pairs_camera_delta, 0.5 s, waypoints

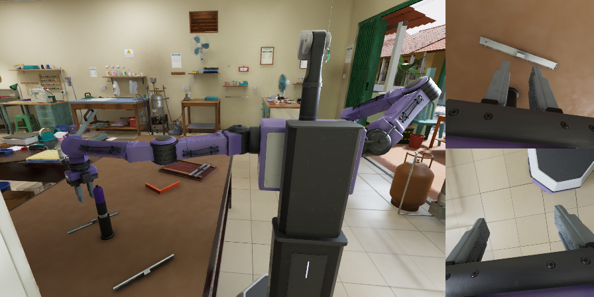R 672 33 1137, -4 99 -11, -99 -3 11, 94. L -543 191 861, -3 94 34, 60 -26 76, 30. Base. Camera 581, 0 -95 -33

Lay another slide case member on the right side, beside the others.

R: position x=+0 y=+0 z=+0 | L: position x=-7 y=+40 z=+2 rotation rx=+2.6 ry=-43.4 rz=-2.9 | base forward=+0 left=+0 turn_left=+0.0
